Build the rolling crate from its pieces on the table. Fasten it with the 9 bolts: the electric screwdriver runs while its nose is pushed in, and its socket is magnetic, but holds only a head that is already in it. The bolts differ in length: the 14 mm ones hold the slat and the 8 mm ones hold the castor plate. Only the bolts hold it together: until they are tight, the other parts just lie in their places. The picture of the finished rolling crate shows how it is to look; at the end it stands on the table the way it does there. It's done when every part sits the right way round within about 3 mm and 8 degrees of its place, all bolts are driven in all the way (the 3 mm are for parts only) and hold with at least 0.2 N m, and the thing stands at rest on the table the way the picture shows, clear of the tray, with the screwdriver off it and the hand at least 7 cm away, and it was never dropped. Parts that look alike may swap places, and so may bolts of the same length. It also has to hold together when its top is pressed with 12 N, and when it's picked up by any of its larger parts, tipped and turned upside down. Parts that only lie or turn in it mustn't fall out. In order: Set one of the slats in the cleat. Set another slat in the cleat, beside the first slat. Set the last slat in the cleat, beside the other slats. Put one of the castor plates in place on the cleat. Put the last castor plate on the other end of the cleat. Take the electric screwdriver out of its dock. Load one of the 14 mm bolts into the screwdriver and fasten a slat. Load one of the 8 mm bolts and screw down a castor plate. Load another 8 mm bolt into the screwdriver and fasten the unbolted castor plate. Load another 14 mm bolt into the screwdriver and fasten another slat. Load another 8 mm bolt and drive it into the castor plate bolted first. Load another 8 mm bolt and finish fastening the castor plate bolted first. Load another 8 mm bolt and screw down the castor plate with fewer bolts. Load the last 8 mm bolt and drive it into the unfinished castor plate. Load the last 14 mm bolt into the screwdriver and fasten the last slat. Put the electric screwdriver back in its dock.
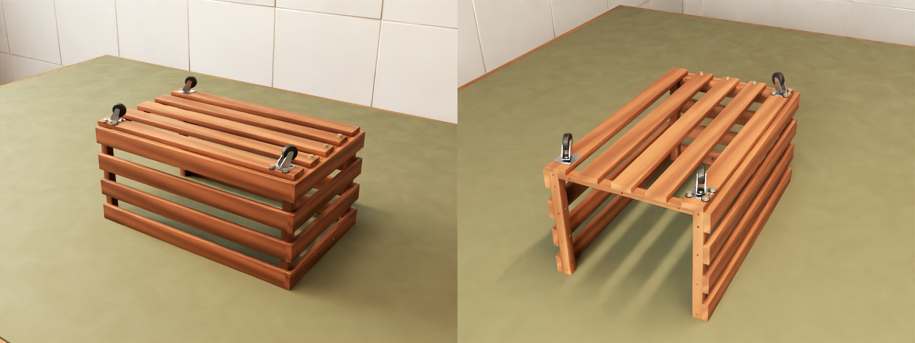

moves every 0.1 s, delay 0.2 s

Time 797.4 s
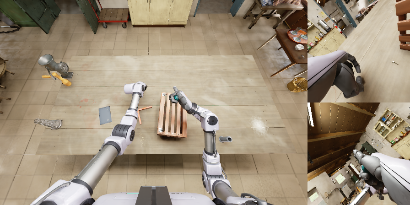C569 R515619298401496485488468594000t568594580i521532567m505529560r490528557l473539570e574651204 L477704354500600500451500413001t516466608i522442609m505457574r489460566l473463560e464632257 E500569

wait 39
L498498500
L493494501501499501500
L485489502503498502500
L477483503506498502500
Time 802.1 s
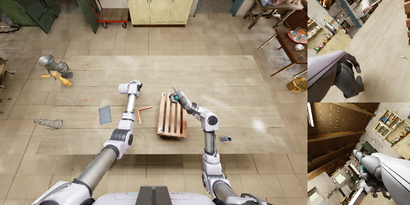C569 R515619298401496485487468594000t568594580i521532567m505529560r490528557l473539570e574651204 L466695355496600509454506411001t516466608i522442609m505457574r489460566l473463560e461636252 E500569

L459478506510496504500
L463482506509496504500
L469487505507497503500
L478491504505498502500
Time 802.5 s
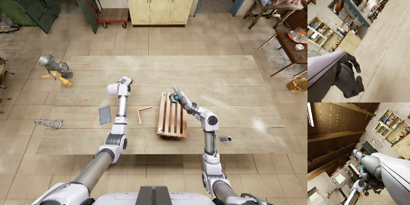C569 R515619298401496485487468594000t568594580i521532567m505529560r490528557l473539570e575651204 L447685358489597523459517410001t516466608i522442609m505457574r489460566l473463560e453641247 E500569

L488495503503498501500
L495498501502499501500
hold
hold
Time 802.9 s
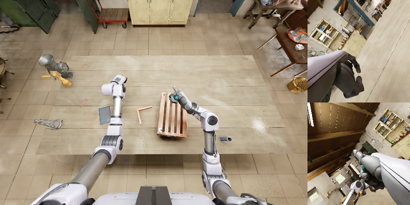C569 R515619298401496485487468594000t568594580i521532567m505529560r490527557l473539570e574651204 L439681359485595529462522410001t516466608i522442609m505457574r489460566l473463560e448642245 E500569

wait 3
B500501498
B498506491
B496513480
L499500500 B494521467
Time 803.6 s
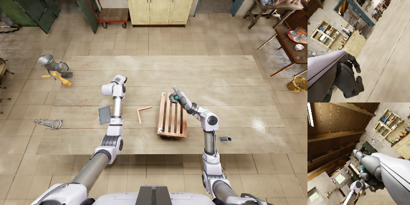C569 R515619298401496486488468594000t568594580i521532567m505529560r490528557l473539570e574651204 L439681359485594530461522410001t516466608i522442609m505457574r489460566l473463560e448642245 E500569

B493529456
B492535447
B491540439
B490544432
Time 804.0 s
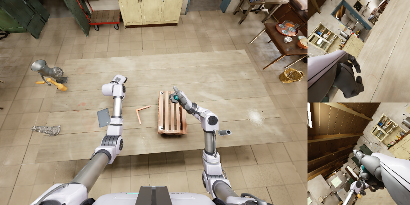C569 R515617301401496487489468594000t568594580i521532567m505529560r490528557l473539570e573649206 L440679364485594530460522411001t516466608i522442609m505457574r489460566l473463560e447640249 E500569

B489548426
B489550423
B488552420
B489551422
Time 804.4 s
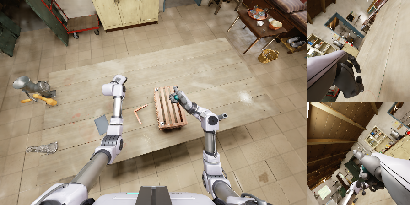C569 R513618300401496488490468594000t568594580i521532567m505529560r490528557l473539570e569649204 L438679364485594530459522411001t516466608i522442609m505457574r489460566l473463560e443640249 E500569

B489550423
B490547428
B490545431
B491540439
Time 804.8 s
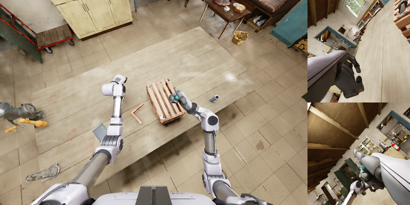C570 R516619298401496489491468594000t568594580i521532567m505529560r490528557l473539570e571650201 L441680362486594530458522412001t516466608i522442609m505457574r489460566l473463560e446641247 E500569

B492535446
B493528456
B494521466
B496514477
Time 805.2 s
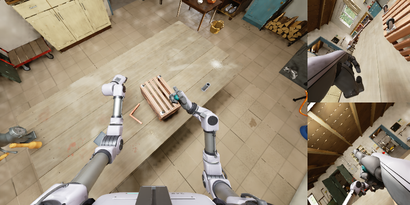C569 R517620299401496488489468594000t568594580i521532567m505529560r490528557l473539570e574651203 L442681362485594530460522411001t516466608i522442609m505457574r489460566l473463560e449642247 E500569

B498507489
hold
hold
hold
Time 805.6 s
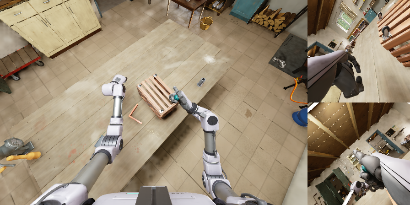C569 R518617298401496485488468594000t568594580i521532567m505529560r490528557l473539570e577648203 L441678359485594530462522410001t516466608i522442609m505457574r489460566l473463560e451640245 E500569

hold
hold
hold
hold
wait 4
